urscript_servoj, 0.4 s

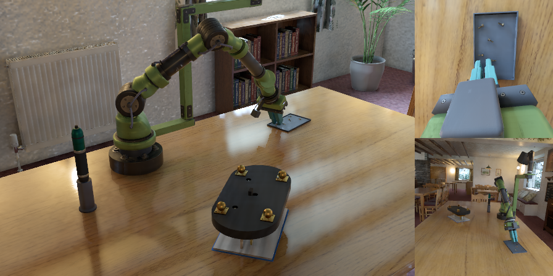R joints -56 49 32 94 -25 21 -24, 49 560 21, -17 47 -86, 94 35 0, 11. Camera 1268 -612 718, -74 52 -42, 58 81 -2
servoj([-0.9809, 0.8524, 0.5606, 1.6344, -0.4438, 0.3643, -0.4137])
rq_move(225)

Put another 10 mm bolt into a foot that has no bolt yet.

rq_move(255)
